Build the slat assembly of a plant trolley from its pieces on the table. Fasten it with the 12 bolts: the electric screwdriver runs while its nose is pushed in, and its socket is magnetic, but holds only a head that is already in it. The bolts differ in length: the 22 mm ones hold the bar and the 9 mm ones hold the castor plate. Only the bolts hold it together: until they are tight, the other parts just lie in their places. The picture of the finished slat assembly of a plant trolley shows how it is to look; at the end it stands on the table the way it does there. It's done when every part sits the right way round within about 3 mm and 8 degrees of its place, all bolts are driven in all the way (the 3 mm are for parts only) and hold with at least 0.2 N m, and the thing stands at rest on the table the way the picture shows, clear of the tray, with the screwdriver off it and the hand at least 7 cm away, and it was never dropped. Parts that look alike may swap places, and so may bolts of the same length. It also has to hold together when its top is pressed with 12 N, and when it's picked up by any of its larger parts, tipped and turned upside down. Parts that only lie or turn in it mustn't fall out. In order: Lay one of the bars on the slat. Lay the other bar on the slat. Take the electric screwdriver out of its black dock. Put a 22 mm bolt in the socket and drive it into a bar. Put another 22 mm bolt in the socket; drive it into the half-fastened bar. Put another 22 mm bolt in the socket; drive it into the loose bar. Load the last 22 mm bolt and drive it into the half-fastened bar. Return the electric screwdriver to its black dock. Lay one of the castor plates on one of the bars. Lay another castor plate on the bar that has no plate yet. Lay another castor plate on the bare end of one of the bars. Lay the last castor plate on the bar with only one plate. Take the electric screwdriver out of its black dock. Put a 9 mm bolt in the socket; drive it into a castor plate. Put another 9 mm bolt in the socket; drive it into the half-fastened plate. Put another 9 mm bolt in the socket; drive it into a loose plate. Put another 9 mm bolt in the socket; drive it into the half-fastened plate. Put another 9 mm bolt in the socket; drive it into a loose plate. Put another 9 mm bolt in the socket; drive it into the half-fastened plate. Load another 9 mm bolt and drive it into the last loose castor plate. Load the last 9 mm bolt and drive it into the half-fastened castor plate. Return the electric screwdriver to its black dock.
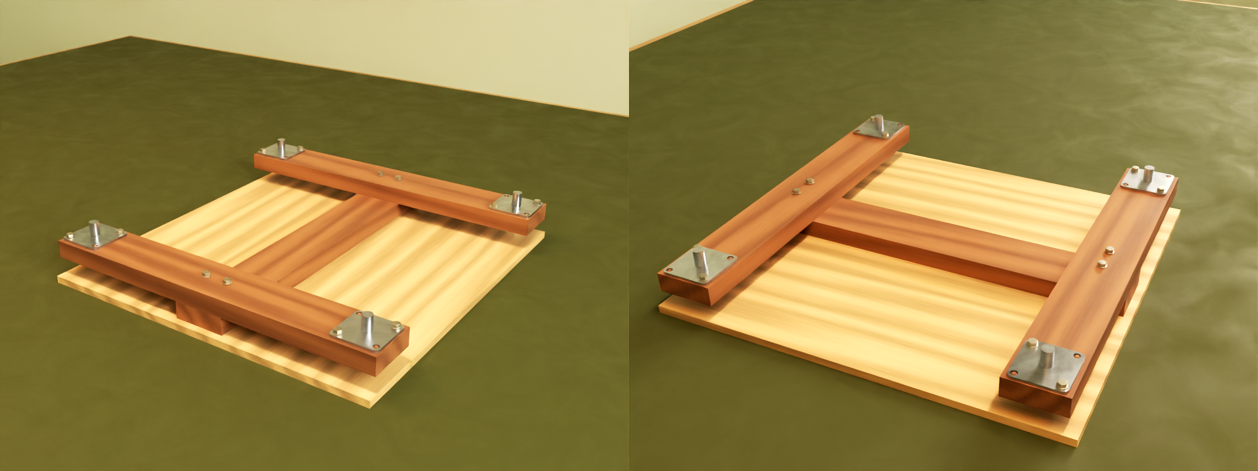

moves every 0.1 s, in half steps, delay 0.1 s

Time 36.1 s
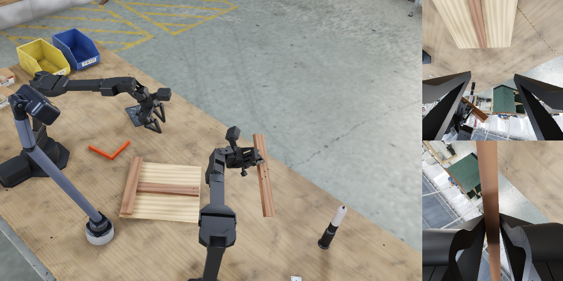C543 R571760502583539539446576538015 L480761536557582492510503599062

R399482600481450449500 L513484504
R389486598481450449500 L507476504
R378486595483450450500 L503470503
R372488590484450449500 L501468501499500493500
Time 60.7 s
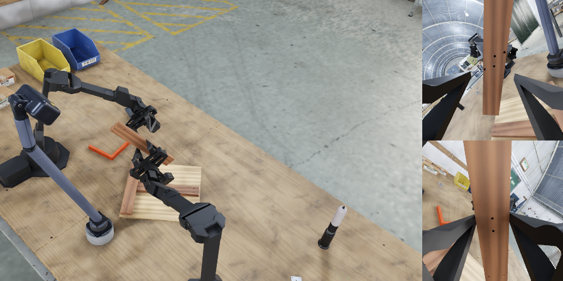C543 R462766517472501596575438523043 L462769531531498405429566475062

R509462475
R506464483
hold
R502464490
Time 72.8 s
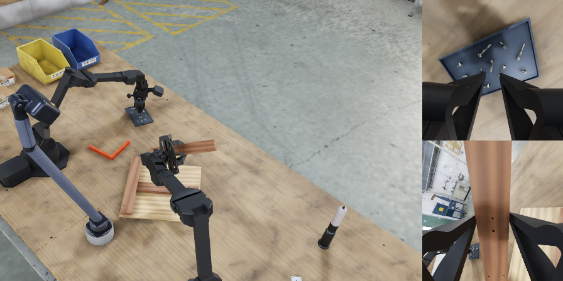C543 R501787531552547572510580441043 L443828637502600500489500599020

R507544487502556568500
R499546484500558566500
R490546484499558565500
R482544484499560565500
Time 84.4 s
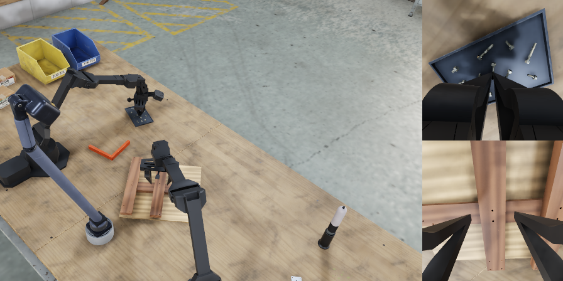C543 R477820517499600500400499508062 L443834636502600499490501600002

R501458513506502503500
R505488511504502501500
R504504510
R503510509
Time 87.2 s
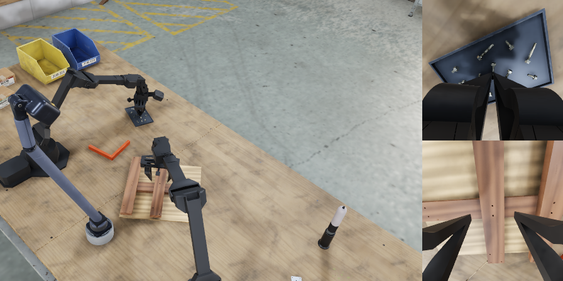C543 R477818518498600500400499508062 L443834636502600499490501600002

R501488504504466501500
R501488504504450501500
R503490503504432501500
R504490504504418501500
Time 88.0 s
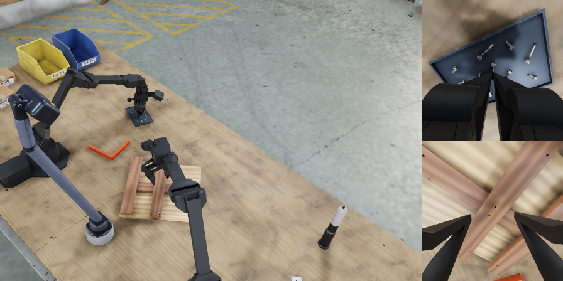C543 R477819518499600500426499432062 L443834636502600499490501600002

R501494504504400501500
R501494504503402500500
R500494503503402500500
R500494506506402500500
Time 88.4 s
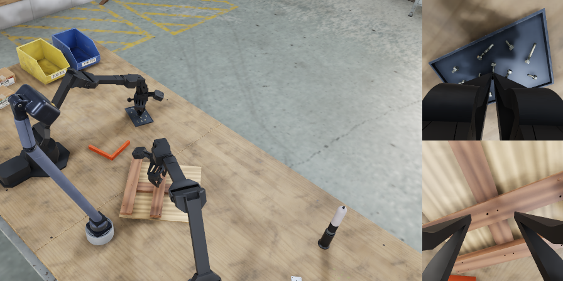C543 R478820518499600499476499403062 L443834636502600499490501600002

R498492507507400502500
R501492507506400500500
R500492506504400501500
R501492504504400501500
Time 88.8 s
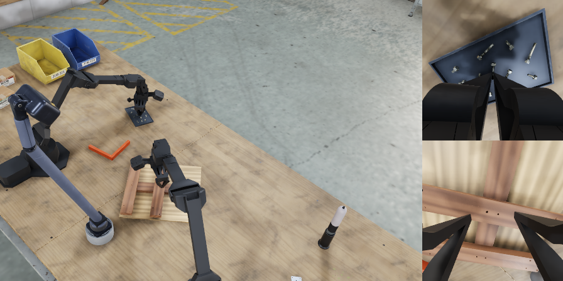C543 R478821518499600500527500404062 L443834636502600499490501600002

R501492504504402501500
R500492506504402501500
R501494504504402501500
R503496506504404501500
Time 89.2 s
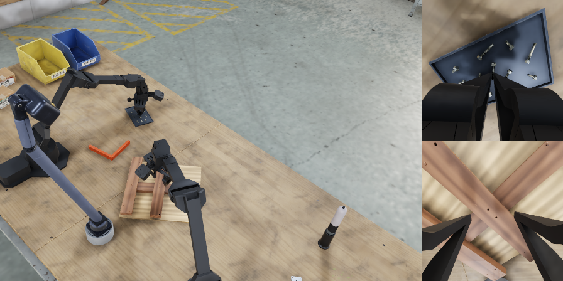C543 R477822519499600500581501441062 L443834636502600499490501600002

R503494506504412501500
R504494504504424501500
R504492504504444501500
R504492504504462501500
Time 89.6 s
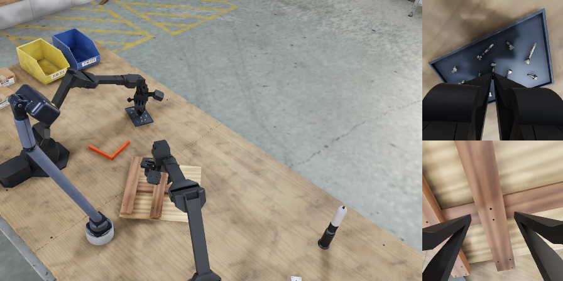C543 R478823519499600500599501484062 L443834636502600499490501600002

R503488503
hold
hold
R503482506504498501500
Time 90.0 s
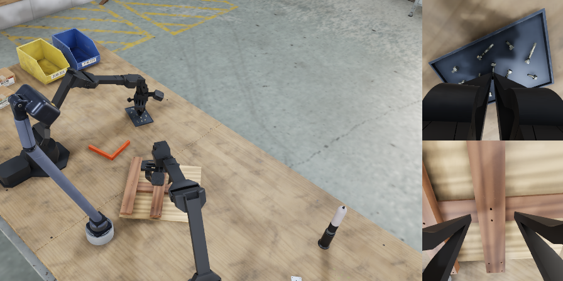C543 R478823518499600500600501492062 L443834636502600499490501600002

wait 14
R500482506
R497488506
R493494504
R493502504
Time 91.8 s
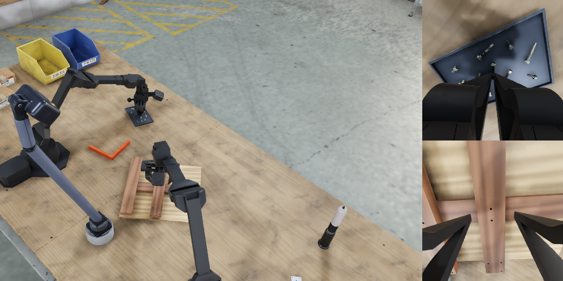C543 R478823518499600500600501492062 L443834636502600499490501600002

R493508504
R491512503
R491510503
R493506501
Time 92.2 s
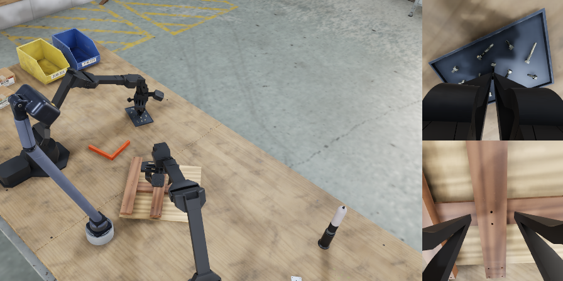C543 R477826519498600500600502492062 L443834636502600499490501600002

R494500500
R494496500
hold
hold
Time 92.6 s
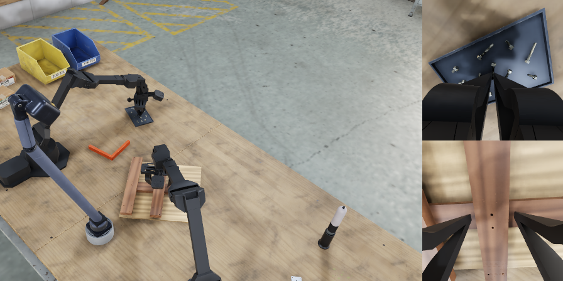C543 R477828519498600500600502492062 L443834636502600499490501600002

R494490503503500500460
R493490501503500500460
R493488501503500500460
R493488501503500503460
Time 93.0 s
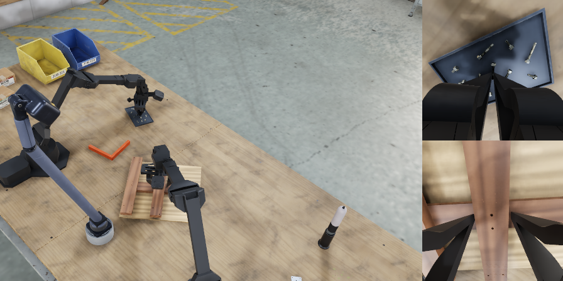C543 R477829519499600500600501492044 L443834636502600499490501600002

R493486501503500503490
R493486501503500503490
R493486501503500503490
hold
R494484503
R494478506506500503500
R496470510
R494468511
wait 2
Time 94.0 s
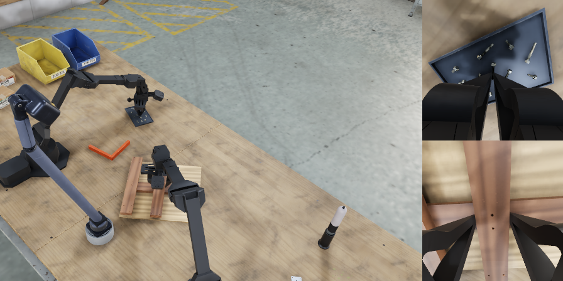C543 R477828518499600500600501492043 L443834636502600499490501600002

hold
hold
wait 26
R496474510508500503500
R493460513510500504500
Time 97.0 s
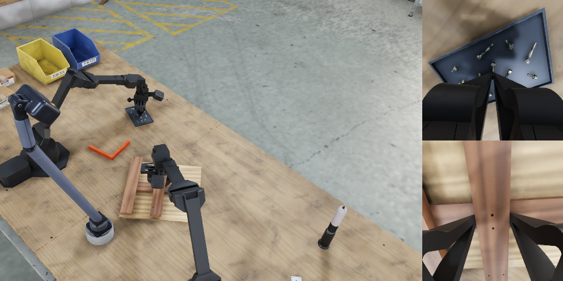C543 R477828519499600500600501492043 L443834636502600499490501600002

R491444514
R491428511510500504500
R490412513
R494396511513504504500
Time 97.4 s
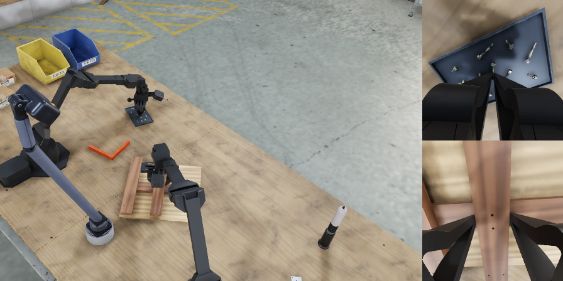C543 R477826519499600499600501492043 L443834636502600499490501600002

R500382511513508504500
R507384510513520504500
R513396510511534506500
R520418509510550504500
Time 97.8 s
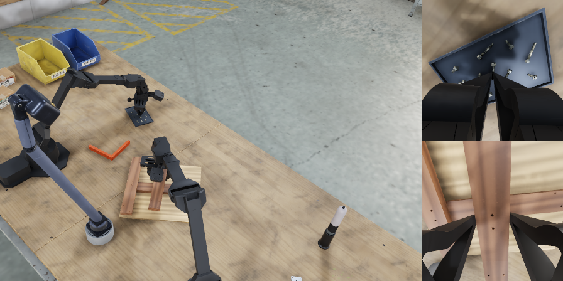C543 R478817519499600500599501486043 L443834636502600499490501600002

R528438509508566506500
R531450509508576506500
R532456508507580504500
R532460508507582504500
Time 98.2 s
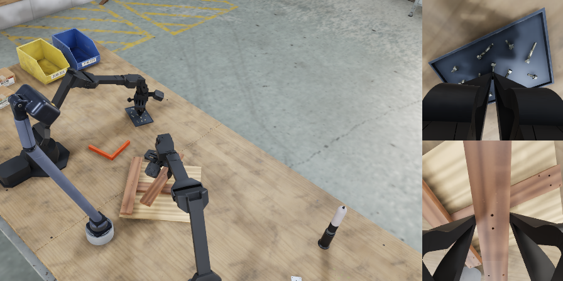C543 R482814519499600500584501446043 L443834636502600499490501600002

R531460509507582504500
R531462509508582506500
R534462509508582506500
R534464509507582504500
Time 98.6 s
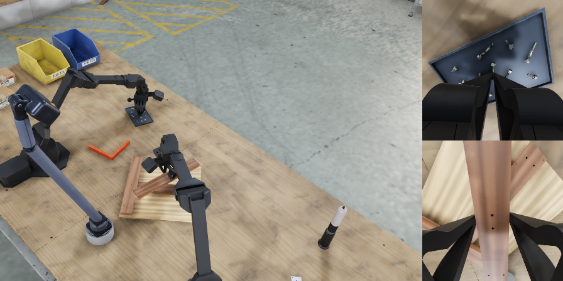C543 R487814519499600500550501414043 L443834636502600499490501600002

R535464508507582504500
R532462508507582504500
R532462508507584504500
R532460508507584504500
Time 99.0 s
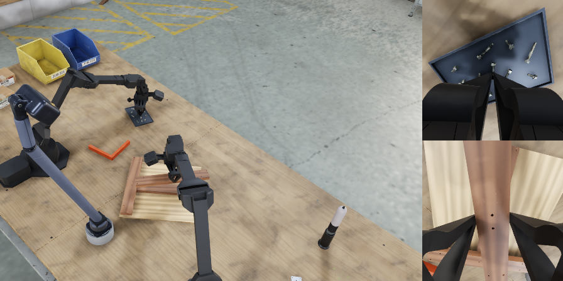C543 R491815520499600500511500401043 L443834636502600499490501600002

R534462506507582504500
R532462505508582503500
R532462505508582503500
R531462506508582503500
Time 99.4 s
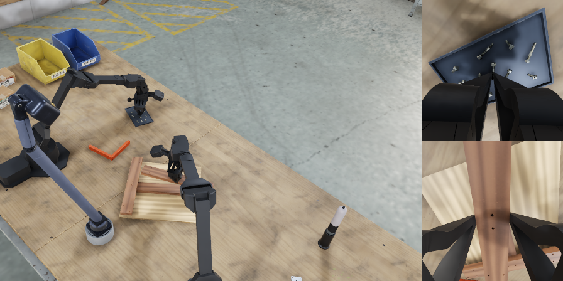C543 R496815520499600499458499409043 L443834636502600499490501600002

R532462505508582503500
R532462505508582503500
R534462503508584503500
R534464503508584503500
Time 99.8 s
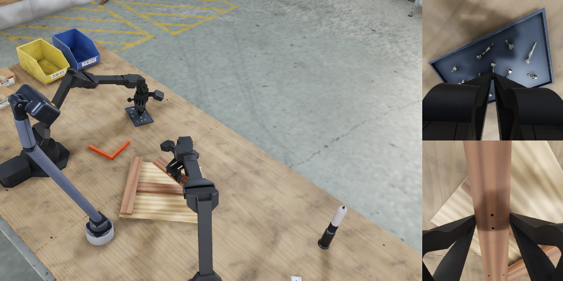C543 R501816519499600500421499438043 L443834636502600499490501600002

R532464502508582503500
R531466503508580503500
R528470503508576503500
R525488503506568503500
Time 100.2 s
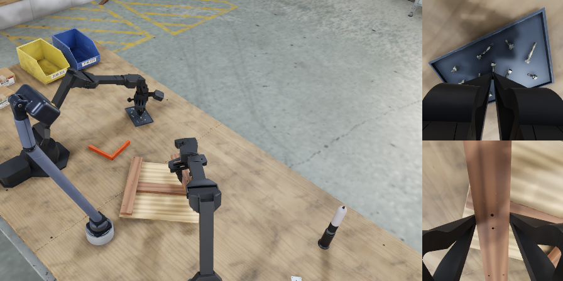C543 R506817519499600500402499480043 L443834636502600499490501600002

R523508503503556503500
R518520502503540503500
R514526503503524500500
R508526503503512500500
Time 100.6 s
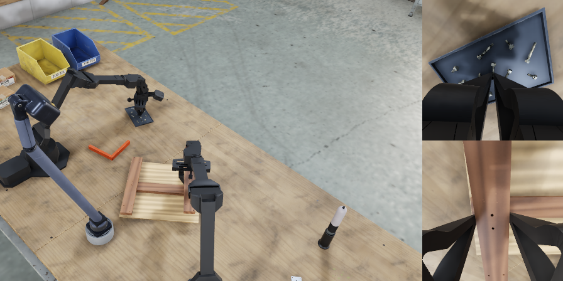C543 R508820518498600500400498505043 L443834636502600499490501600002

R504522504503506500500
R501512504
hold
R501496504
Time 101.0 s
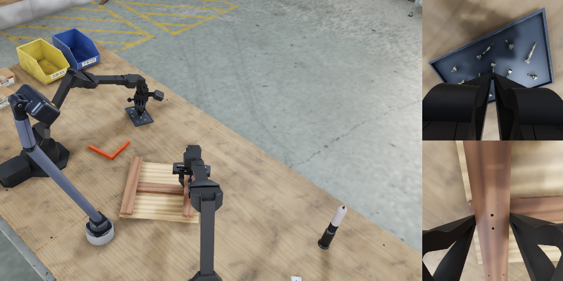C543 R509825518498600500400498508043 L443834636502600499490501600002

hold
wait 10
L501500499
hold
hold
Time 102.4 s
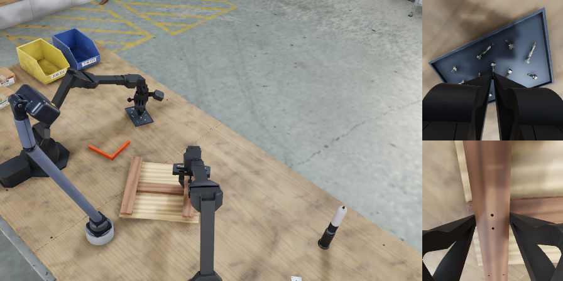C543 R509826518498600499400498508043 L443834636502600499490501600002

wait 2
R503480506
R504468507508500500500
R508462509
R513462510511500500500
R518462510
R524464510
R525466509
R522466509
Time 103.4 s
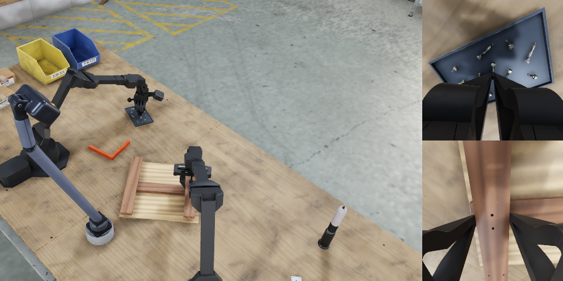C543 R511826518498600500400498508043 L443834636502600499490501600002

R517472509508500500500
R508480509506500500500
R504484507
R503486506
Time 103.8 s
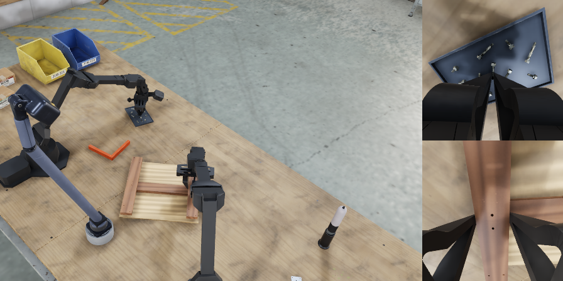C543 R513827518499600500400499508043 L443834636502600499490501600002

hold
R503484506503500500500
hold
hold
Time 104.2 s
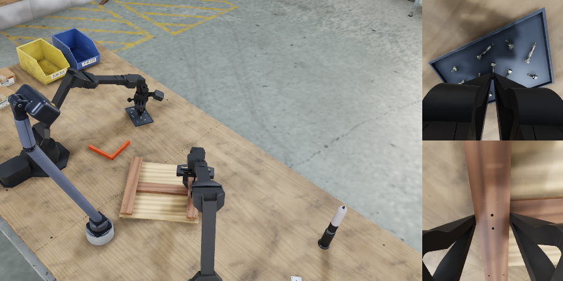C543 R513827518499600500400499508043 L443834636502600499490501600002

hold
R503482511
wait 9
R503482511
R503484509
R504486507
R504488507504502499500
R506490506
R506492506
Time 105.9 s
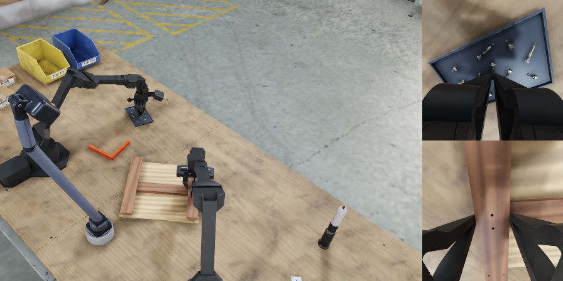C543 R513828518499600500400499508043 L443834636502600499490501600002

R504494507
R504496507
hold
R504494504
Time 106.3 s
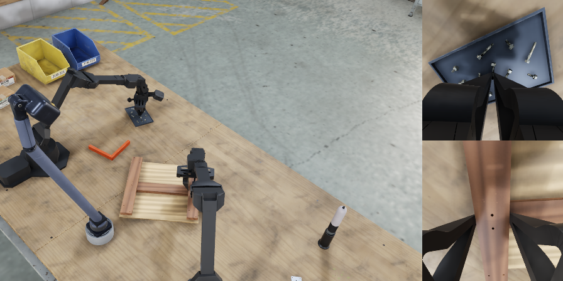C543 R513828518499600500400499508043 L443834636502600499490501600002

hold
R504492504
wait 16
R504492504503502500514
R504492504503502500513
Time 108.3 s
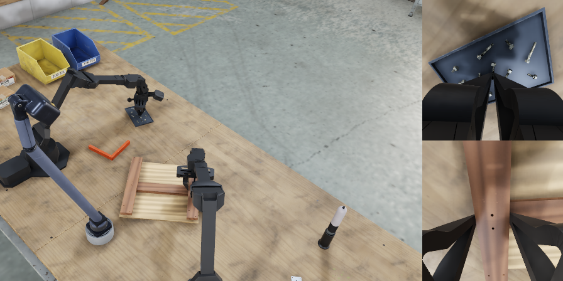C543 R513829518499600500400499508045 L443834636502600499490501600002

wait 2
R506486506
R504470513507502502500
R505456517510502502500
R504448518
R502438520
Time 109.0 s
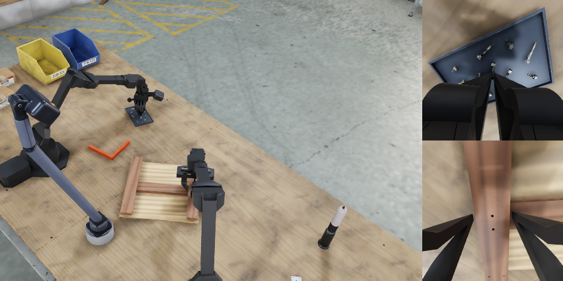C543 R513829518499600500400499508056 L443834636502600499490501600002

R503422517513500502500
R507408516511500500500
R517398512511498497500
R534400506510498490504
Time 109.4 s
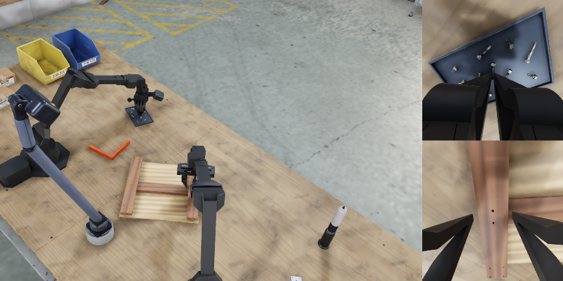C543 R513824518499600500400499508056 L443834636502600499490501600002

R564416497507498482500
R592436492505498476500
R622456488502496468500
R642470480499496462500
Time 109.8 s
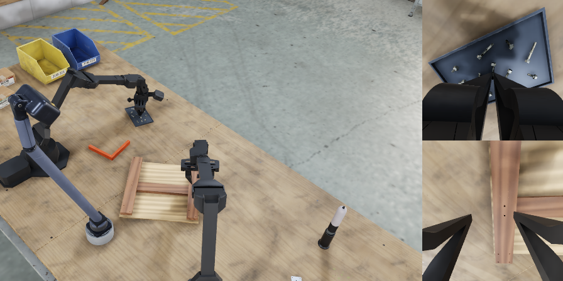C543 R520816517507600499400507506060 L443834636502600499490501600002

R652474470497494456500
R652472462495494455500
R649468459494492453500
R647466456491490453500
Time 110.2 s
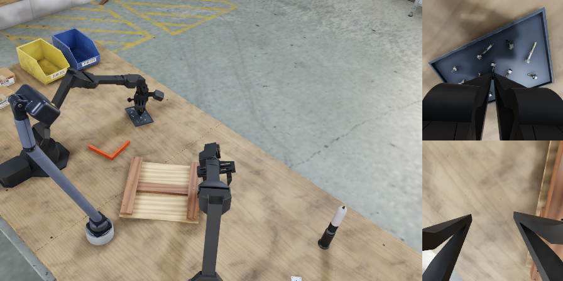C543 R545817512531595494405532502060 L443834636502600499490501600002

R648462452488488453500
R647458448487486454500
R647452445484484454500
R644444442480484453500
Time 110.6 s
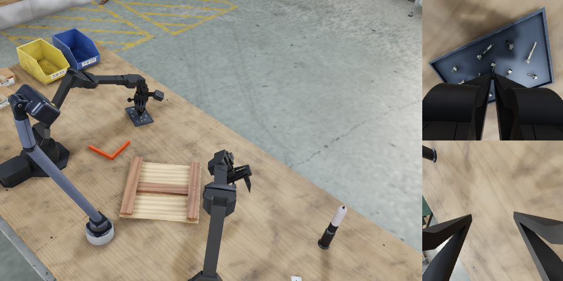C543 R568816503554583487416553491060 L443834636502600499490501600002

R641434436477482453500
R638428433473480451500
R637426429470478451500
R637428426464476451500
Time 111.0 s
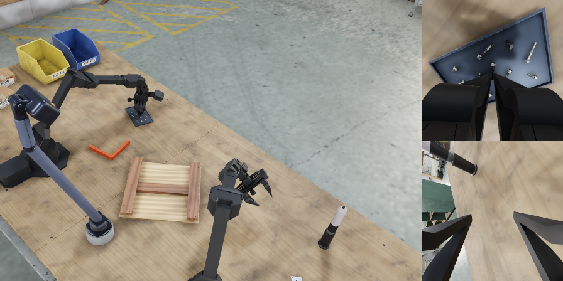C543 R589810493574565482433569473060 L443834636502600499490501600002

R633424425458472451500
R629420423451468450500
R622416419442464448500
R612418414433460448500
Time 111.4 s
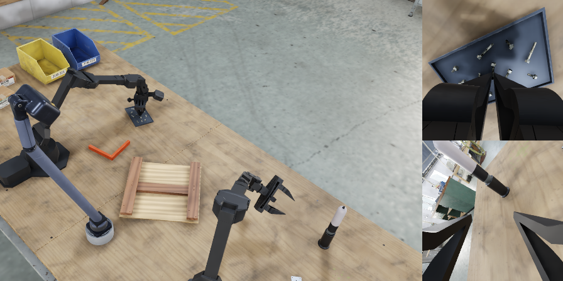C543 R610803481590539481457572445060 L443834636502600499490501600002

R601424417422454450500
R585434424416450453500
R565450438414450460500
R546464453421452467500
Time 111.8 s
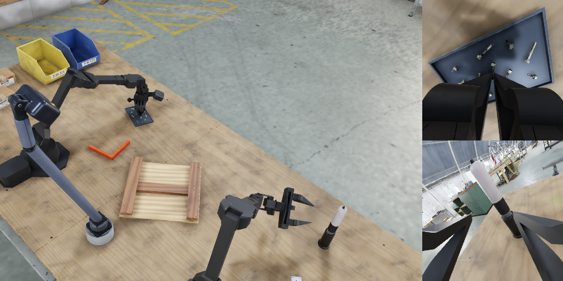C543 R624796469599513491486550415060 L443834636502600499490501600002

R532476469437460475500
R522482482455470482500
R520486495473480490500
R517486503
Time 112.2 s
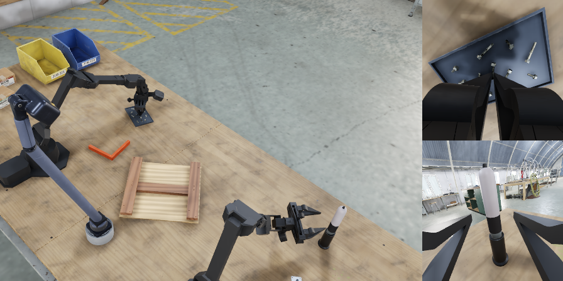C543 R631795462599500512512513402060 L443834636502600499490501600002

R513484504494494494500
hold
hold
hold
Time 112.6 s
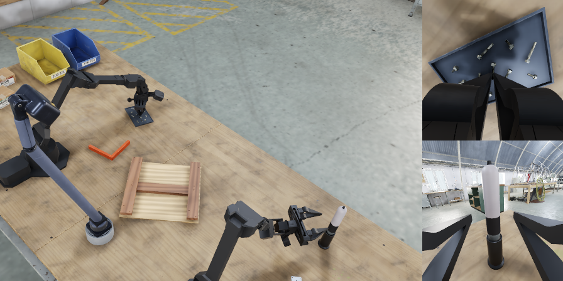C543 R633795462599500517517507402060 L443834636502600499490501600002

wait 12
R510484502
R514482503
R524480505
R537480506
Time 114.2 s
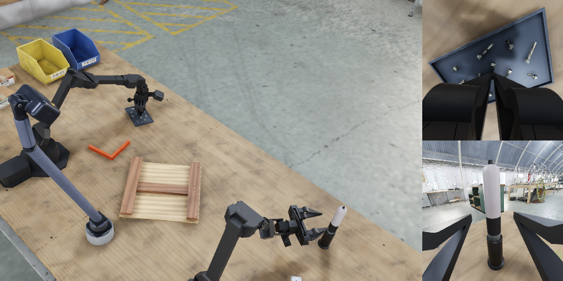C543 R634795462598500517517506402060 L443834636502600499490501600002

R549482508
R561482511
R566482511
R563480511
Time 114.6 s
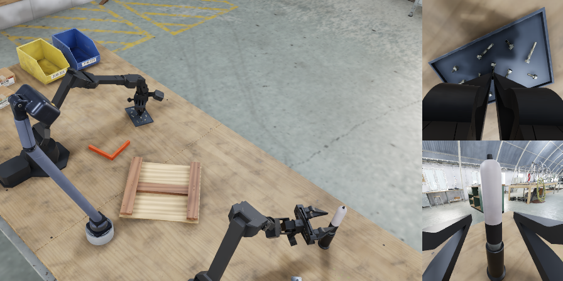C543 R640795464599500517517506402060 L443834636502600499490501600002

R556478510
R548478509
R537478509
R528478506
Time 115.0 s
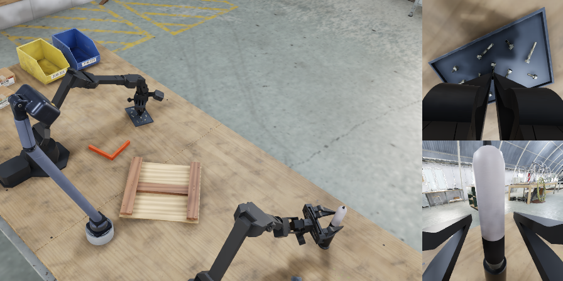C543 R648795465599500517517506402060 L443834636502600499490501600002

R521478505
R514478503
hold
hold
